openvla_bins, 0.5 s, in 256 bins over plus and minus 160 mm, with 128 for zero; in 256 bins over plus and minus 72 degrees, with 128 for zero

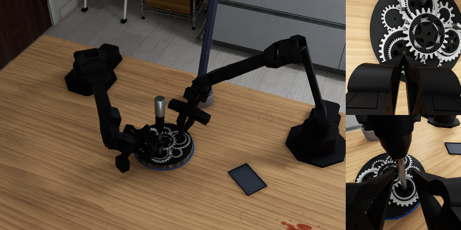R -45 88 1585, 68 6 73, 61 51 -60, 29. L 30 66 1674, -29 86 43, -88 -41 23, 0. Camera 1231, -1 -73 -68

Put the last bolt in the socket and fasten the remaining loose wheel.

128 136 136 129 130 132 115 128 128 128 128 128 128 0
